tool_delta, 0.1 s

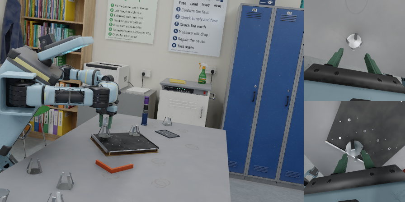R -210 536 1822, 0 100 0, 95 0 -31, 43. L -264 539 2211, -1 100 0, -13 0 -99, 66. Base. Camera 649, 2 20 98, 99 -11 0

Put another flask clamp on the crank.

R499500513500500500490 L500500500 B500500500
